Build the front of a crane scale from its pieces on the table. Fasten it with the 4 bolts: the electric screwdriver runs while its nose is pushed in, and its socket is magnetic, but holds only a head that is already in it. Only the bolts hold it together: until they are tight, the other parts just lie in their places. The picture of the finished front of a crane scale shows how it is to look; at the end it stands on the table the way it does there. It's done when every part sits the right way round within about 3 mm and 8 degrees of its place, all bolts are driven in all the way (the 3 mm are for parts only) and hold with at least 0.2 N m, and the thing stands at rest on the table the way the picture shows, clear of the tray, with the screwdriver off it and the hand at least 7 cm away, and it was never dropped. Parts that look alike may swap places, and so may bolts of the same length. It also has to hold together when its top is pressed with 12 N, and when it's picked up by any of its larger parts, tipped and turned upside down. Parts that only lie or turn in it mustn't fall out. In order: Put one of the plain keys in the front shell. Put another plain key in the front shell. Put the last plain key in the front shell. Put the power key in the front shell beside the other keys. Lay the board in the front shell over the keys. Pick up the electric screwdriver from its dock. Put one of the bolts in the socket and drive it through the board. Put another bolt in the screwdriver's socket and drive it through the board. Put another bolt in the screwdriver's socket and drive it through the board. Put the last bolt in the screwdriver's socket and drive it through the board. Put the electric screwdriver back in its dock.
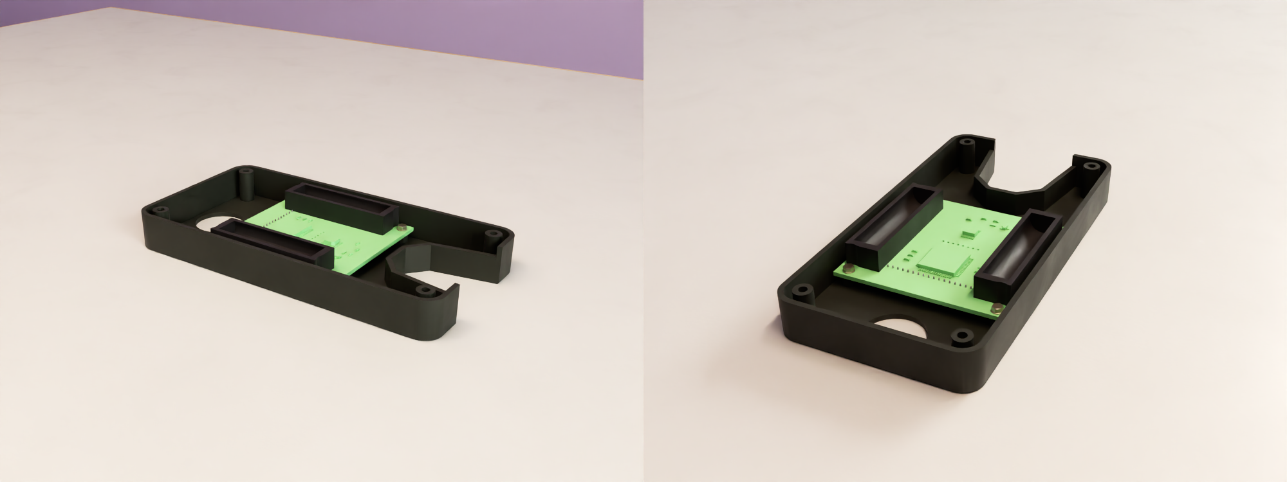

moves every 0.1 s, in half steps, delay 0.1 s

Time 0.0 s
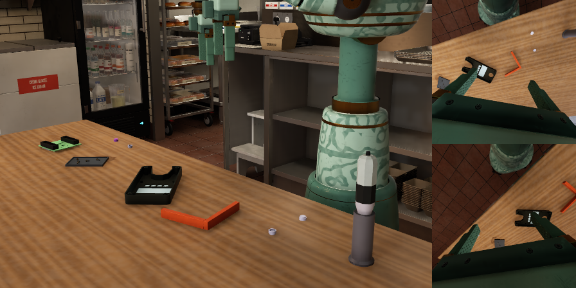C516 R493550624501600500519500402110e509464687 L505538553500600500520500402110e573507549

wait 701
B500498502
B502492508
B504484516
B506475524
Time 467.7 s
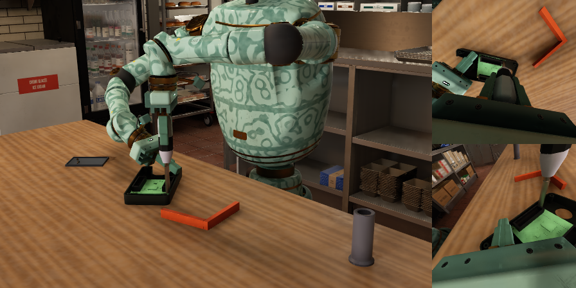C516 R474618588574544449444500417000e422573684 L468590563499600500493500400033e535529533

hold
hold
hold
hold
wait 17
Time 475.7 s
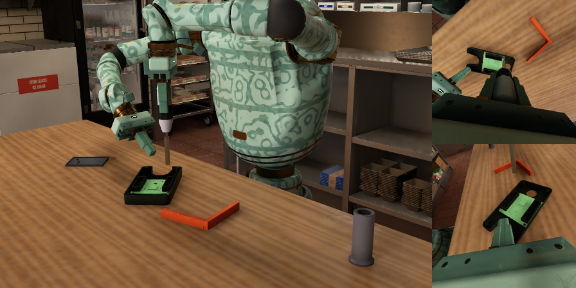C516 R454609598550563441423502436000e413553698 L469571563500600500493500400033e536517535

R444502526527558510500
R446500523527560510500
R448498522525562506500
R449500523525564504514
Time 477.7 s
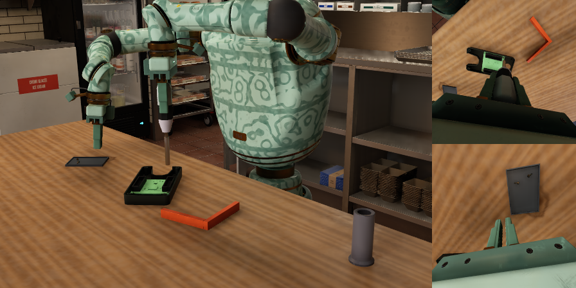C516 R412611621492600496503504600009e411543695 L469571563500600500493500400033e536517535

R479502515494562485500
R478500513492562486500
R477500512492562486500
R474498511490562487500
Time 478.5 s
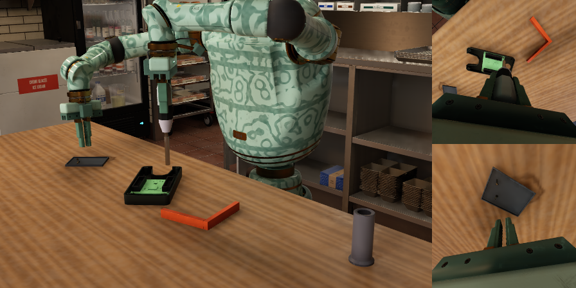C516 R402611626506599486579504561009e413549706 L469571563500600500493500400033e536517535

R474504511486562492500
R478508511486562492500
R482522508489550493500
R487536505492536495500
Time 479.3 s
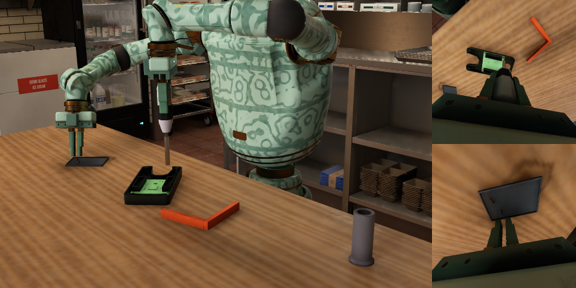C516 R393619629500595470600499496009e416557714 L469571563500600500493500400033e536517535

hold
hold
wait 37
R500500500498502501500
R498502501498510501500
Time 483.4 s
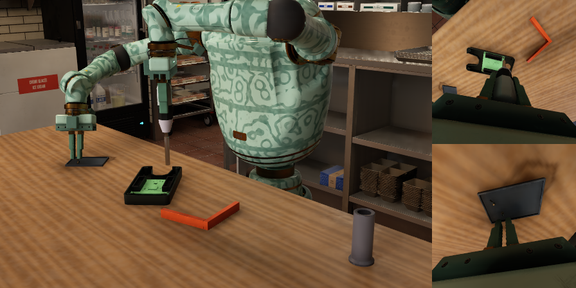C516 R393621629499595470600499496009e416557714 L469571563500600500493500400033e536517535

R499504503500518500500
R501504502500520500500
R500504500500518500500
R500506500500512500500
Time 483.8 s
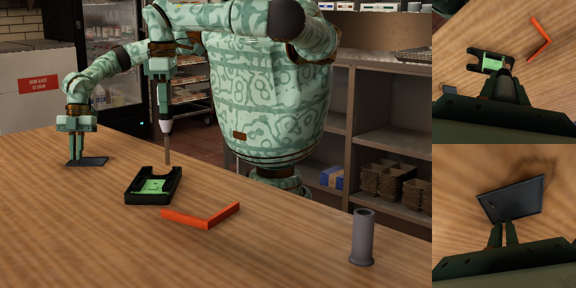C516 R393622629496595469599500486009e416558715 L469571563500600500493500400033e536517535

R501508502
R501506502
R501504502
R502504499
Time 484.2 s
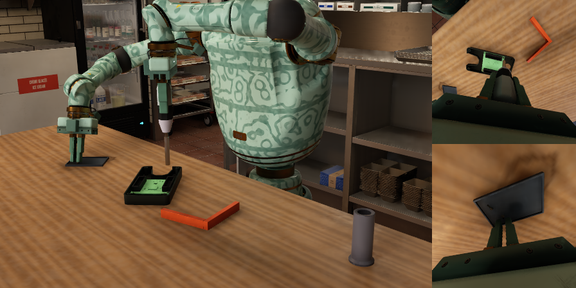C516 R393624629494595470598500480009e417559714 L469571563500600500493500400033e536517535

R500506500
R501506502
hold
R501498502
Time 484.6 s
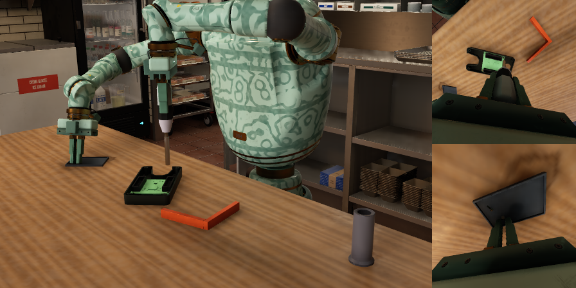C516 R392625629494595470598500481009e417559714 L469571563500600500493500400033e536517535

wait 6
R503500501
hold
R504502502
R502502503500500500491
hold
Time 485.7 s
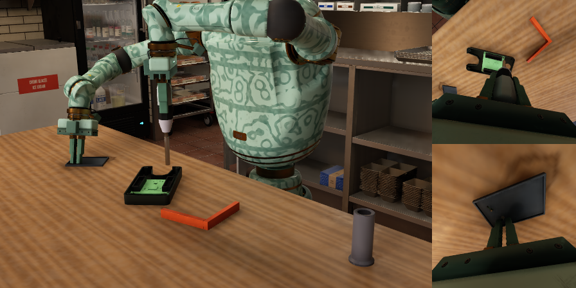C516 R393625629494595470598500481009e417559714 L469571563500600500493500400033e536517535

hold
hold
hold
hold
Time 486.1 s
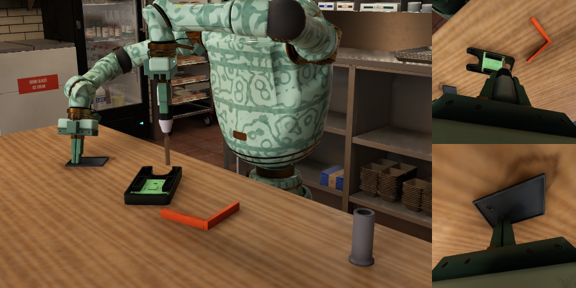C516 R393625629494595469598500481002e417559715 L469571563500600500493500400033e536517535

hold
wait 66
R501494502
R499478503
R498454501501496502500
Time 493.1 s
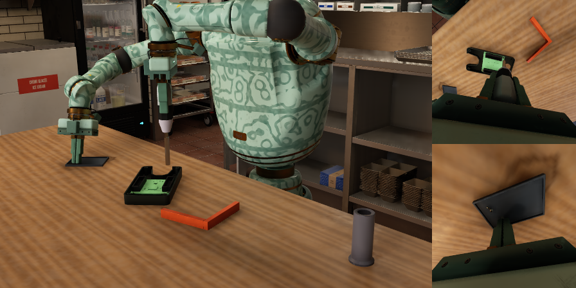C516 R393625629494595470598500481001e417559715 L469571563500600500493500400033e536517535

R503430501503490501500
R506428499505476501500
R509452495509456504500
R513478490513442506500
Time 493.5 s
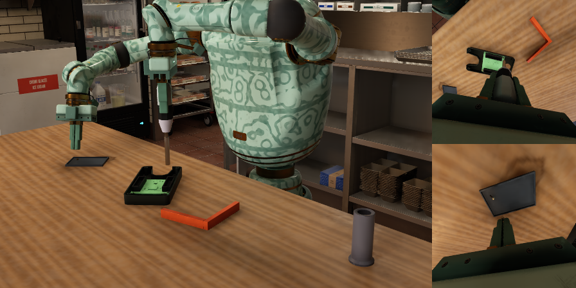C516 R393613629496596471599501489001e416554715 L469571563500600500493500400033e536517535

R513490490513438506500
R513494490513438506500
R513498490513438506500
R514500489512436509500
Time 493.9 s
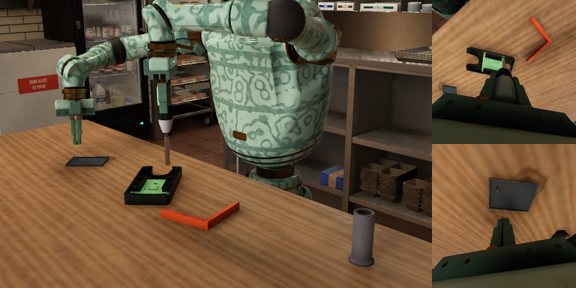C516 R396610627503598480594504533001e413550709 L469571563500600500493500400033e536517535

R516500488512436509500
R514500489512436509500
R514498489511438507500
R514498489510438508500
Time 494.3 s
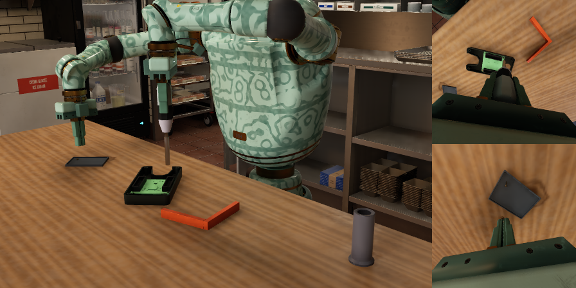C516 R399610624504599490568504573001e412547701 L469571563500600500493500400033e536517535

R512500486509436511500
R512502486507436512500
R513500483504438511500
R516500479503438512500e498482478
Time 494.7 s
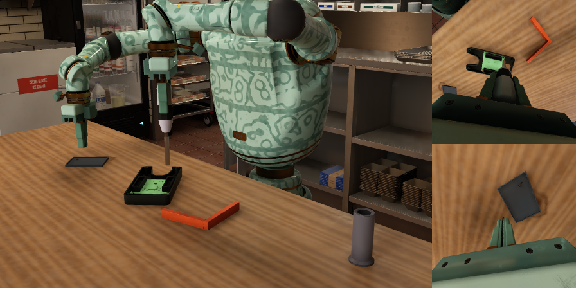C516 R402610621499600498528502596001e412545694 L469571563500600500493500400033e536517535

R517500478501436513500
R518498475498436513500
R521498473497436511500
R523498472495438512500
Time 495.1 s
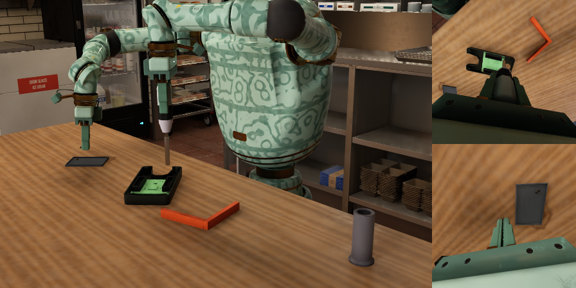C516 R405611617491600497480502598001e411542690 L469571563500600500493500400033e536517535

R522500471494438513500
R521500469491438512500 L493496500498498504500
R523500468488438512500 L475492494493494509500
R526502469484438512500 L453486488489486516500
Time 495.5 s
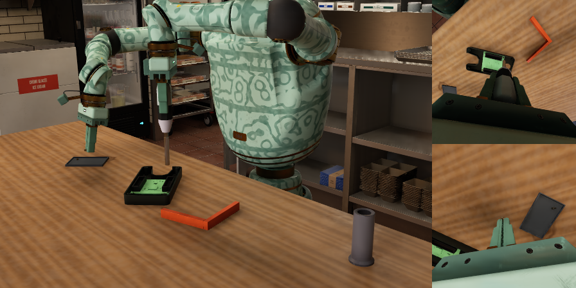C516 R409611611486598489443501582001e411541688 L469571563499600500493500400033e536517535

R524504470481440511500 L428478484484478524500
R524502470478442511500 L409472484481472530500
R526496466474442511500 L396468489480468533500
R528494465468444509500 L395466504488464530500
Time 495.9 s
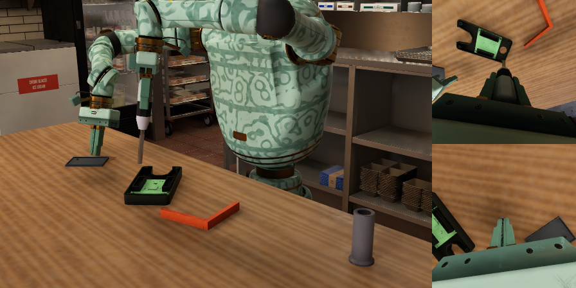C516 R415611603487594468410502544001e411543691 L454567559485598487509488401033e530515538

R528494465465446504500 L405464519498458524500
R528494465462446502500e504524530 L422462537509454511500
R530494464458448499500 L445464560522454494500
R532494467457452495500 L468468575531456482500
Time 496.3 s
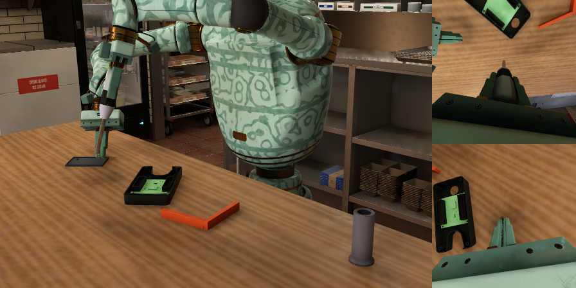C516 R420611597499585447400503508001e412548696 L436562561475594478536488407033e516512550

R530492468455456492500 L485474576531462474500
R527486468457460490500 L496490563527472475500e450516569
R527480463463466492500e515556494 L498518536517484485500
R526476461473474493500 L497536511506492494500e488532503
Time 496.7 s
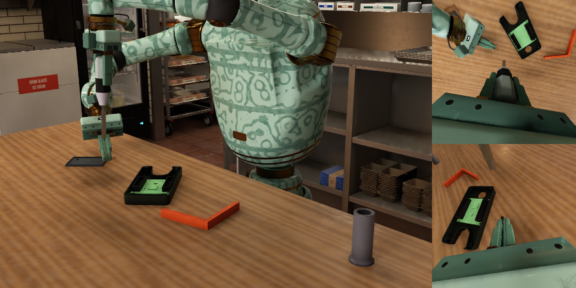C516 R427609589526562426405502469001e413557699 L430556577496600496563499422033e503511568

R524468465485486498500e512512477 L503526501
R520484479 L504522502
R507484489
hold
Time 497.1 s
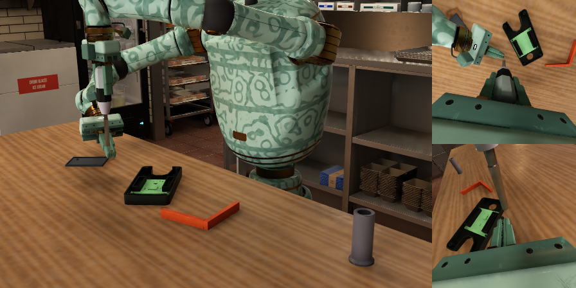C516 R431604582537551422410500457001e415561695 L429562578499600499565500424033e501515568

hold
L503496501
hold
hold
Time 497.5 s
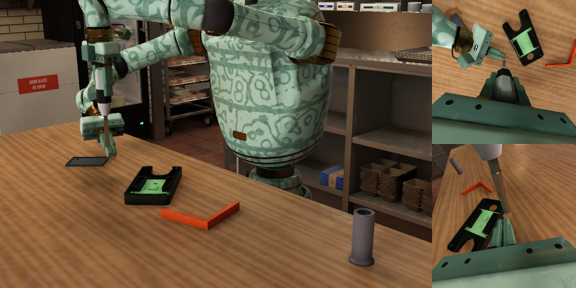C516 R432604581537551422410500457001e415561695 L429563579499600499565500424033e501515568

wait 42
L503498501
L508502505
L512504509502500499500
L511504510
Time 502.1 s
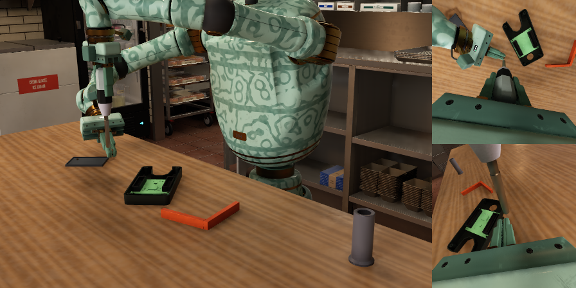C516 R432604581537551422410500457001e415561695 L430564579499600499565500424033e502515567

L508502509
R501498502 L506502506
L504500502
L502502499
